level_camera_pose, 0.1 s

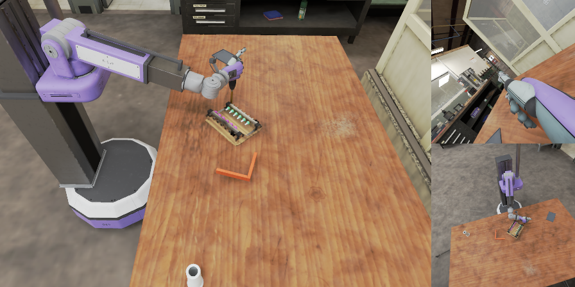R 67 672 1084, -12 9 99, 99 -1 12, 0, tips 64 95 80, 22 31 63, 5 28 63, -11 29 67, -27 37 72. Base. Camera 1655, 0 75 66, 100 0 0
R517668521488509599599499512000t500500500i500500500m500500500r500500500l500500500 B500500500

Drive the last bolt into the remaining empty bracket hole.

R517668521488508599599499512000t499501500i500501497m500503493r499501494l500499497
